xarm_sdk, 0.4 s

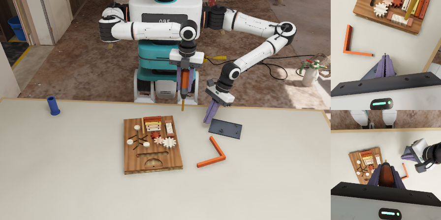R 387 99 251, 0 -1 -100, 16 99 -2, 33. L 380 215 60, 22 -31 -93, -79 -62 2, 2. Base. Camera 1364 76 975, -75 -4 -66, -6 100 0
right.set_servo_cartesian([387.1, 99.3, 250.8, -179.1, -0.1, 170.7])
right.set_gripper_position(222)
left.set_servo_cartesian([379.9, 215.0, 59.8, 178.9, -22.0, -51.5])
left.set_gripper_position(16)
base.move(0.0, 0.0, 0.0)

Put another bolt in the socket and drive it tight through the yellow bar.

right.set_servo_cartesian([387.2, 117.5, 253.3, -179.7, 0.2, 170.3])
right.set_gripper_position(156)
left.set_servo_cartesian([382.1, 187.9, 66.2, 178.8, -38.4, -76.4])
left.set_gripper_position(33)
